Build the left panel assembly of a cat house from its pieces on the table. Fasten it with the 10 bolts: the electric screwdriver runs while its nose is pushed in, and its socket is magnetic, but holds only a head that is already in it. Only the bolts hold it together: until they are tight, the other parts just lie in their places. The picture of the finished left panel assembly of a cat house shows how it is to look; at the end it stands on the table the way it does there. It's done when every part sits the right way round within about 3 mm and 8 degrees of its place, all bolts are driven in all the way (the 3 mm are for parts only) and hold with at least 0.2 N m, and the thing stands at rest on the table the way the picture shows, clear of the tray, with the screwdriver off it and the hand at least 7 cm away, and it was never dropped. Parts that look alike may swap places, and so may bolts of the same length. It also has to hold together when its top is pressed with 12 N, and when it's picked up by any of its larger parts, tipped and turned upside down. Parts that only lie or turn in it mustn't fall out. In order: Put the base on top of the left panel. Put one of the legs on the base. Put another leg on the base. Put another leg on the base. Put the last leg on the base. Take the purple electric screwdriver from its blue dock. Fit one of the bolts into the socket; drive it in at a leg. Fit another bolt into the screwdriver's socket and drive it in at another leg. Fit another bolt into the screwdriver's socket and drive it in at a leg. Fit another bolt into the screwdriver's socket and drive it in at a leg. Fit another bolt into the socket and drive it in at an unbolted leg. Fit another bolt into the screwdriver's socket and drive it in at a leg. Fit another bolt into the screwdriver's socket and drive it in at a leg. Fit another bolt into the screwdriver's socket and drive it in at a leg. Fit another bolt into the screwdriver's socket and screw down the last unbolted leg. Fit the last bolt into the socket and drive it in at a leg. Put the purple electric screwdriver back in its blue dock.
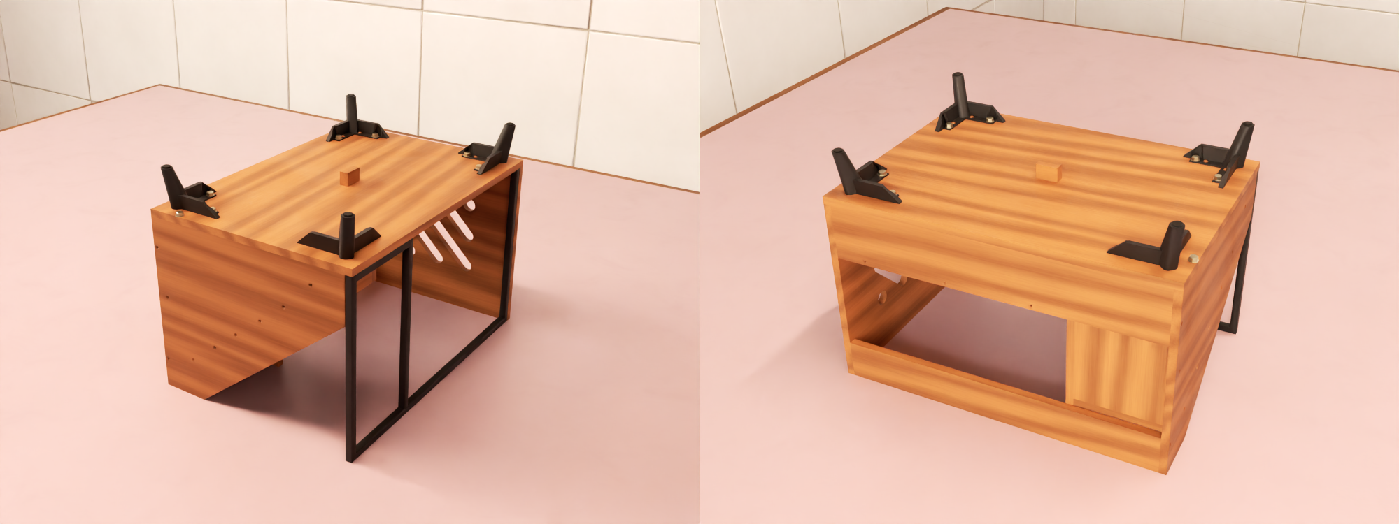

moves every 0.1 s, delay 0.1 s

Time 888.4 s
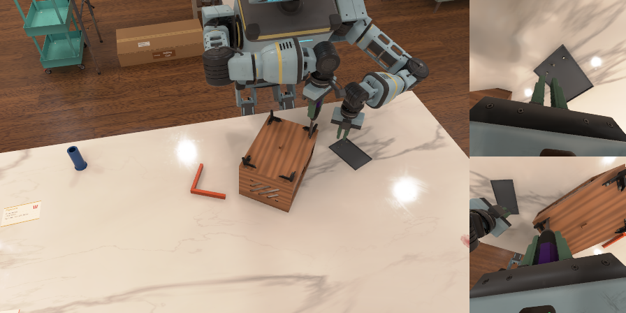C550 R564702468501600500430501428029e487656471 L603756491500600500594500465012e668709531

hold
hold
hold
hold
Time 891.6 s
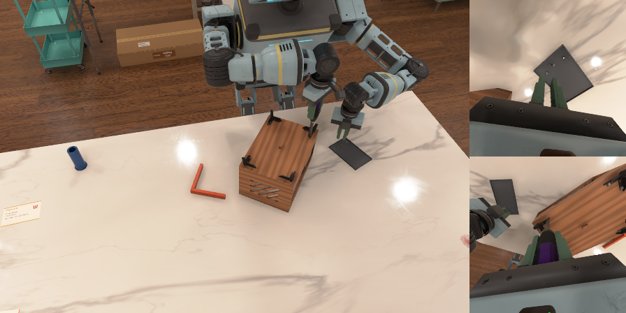C550 R564703468501600500431501428029e487657471 L603756491500600500594500465012e668709531

R500505499
hold
hold
hold
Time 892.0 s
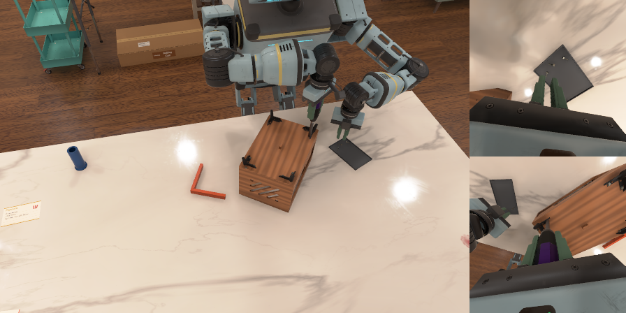C550 R564704468501600500431501428029e487657471 L603756491500600500594500465012e668709531

hold
R500505500
hold
hold
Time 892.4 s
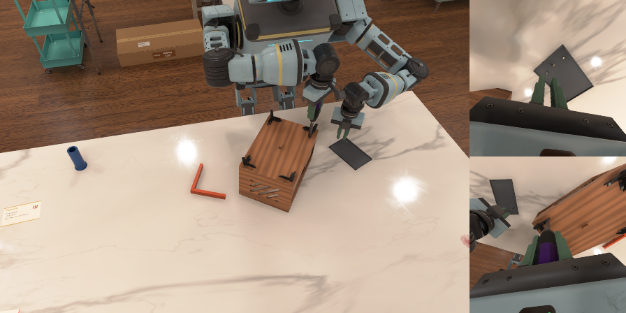C550 R564704468501600500431501428029e487657471 L603756491500600500594500465012e668709531

hold
hold
hold
hold
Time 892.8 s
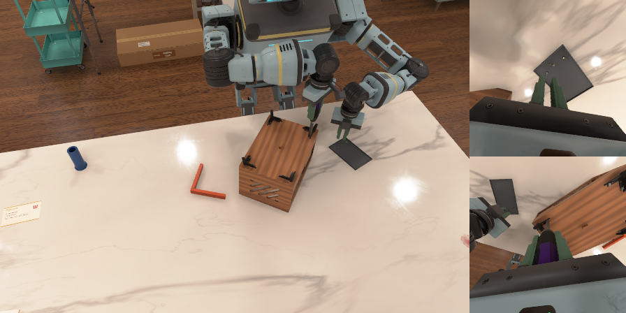C550 R564704468501600500431501428029e487657471 L603756491500600500594500465012e668709531

hold
L500503500
L500508500
L500514500500501500500
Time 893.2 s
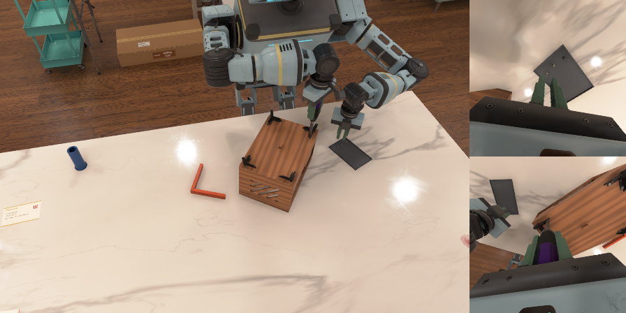C550 R564704468501600500431501428029e487657471 L603757491500600500594500465012e668709532

L499519500500502500500
L499522500
L500523500500501500500
L500519500
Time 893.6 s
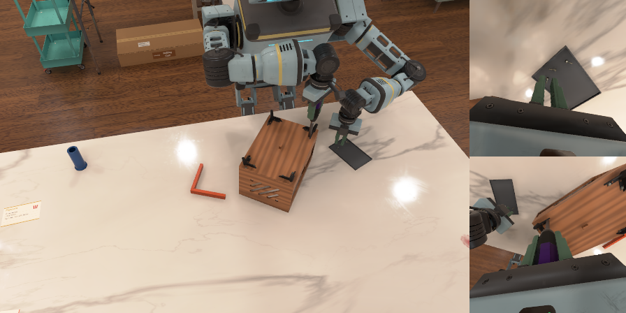C550 R564704468501600500431501428029e487657471 L603765491500600500593500464012e667713533

L500513500
L500508500
L501504500
hold
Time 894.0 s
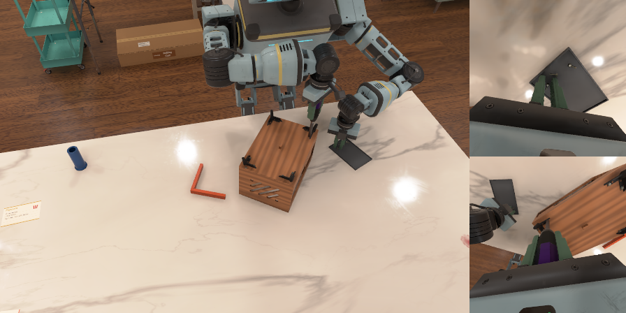C550 R564704468501600500431501428029e487657471 L603770491500600500593500463012e667715534

hold
L500501500500500500497
hold
L500501500500500500497
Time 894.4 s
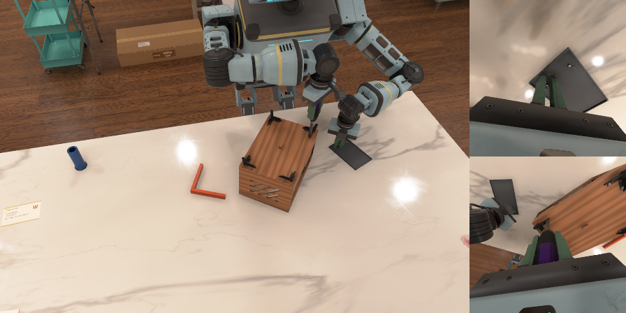C550 R564704468501600500431501428029e487657471 L603770491500600500593500463009e667715534

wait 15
L500500499
hold
L502498499
L504497498
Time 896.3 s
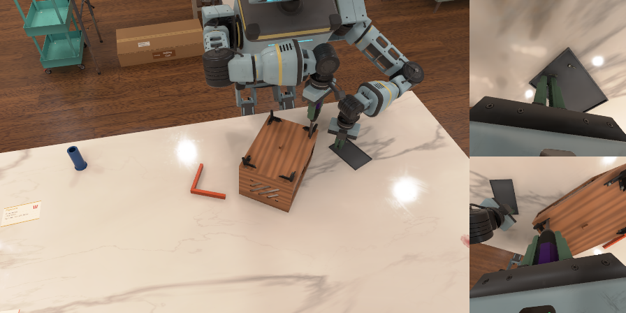C550 R564704468501600500431501428029e487657471 L603770491500600500593500463007e667715534

L506496497
L508497496
L510499496
L508502496
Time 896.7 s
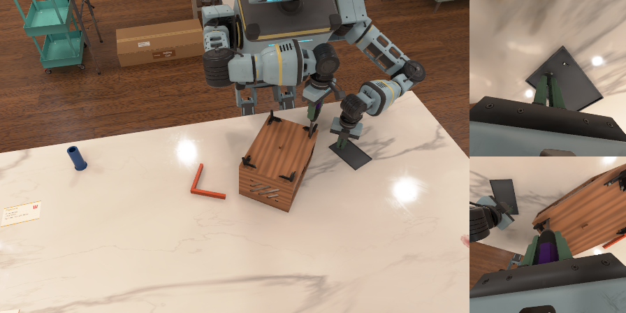C550 R564704468501600500431501428029e487657471 L606769490500600500593500463007e669714536

L505504498
L503504499
hold
L500501499
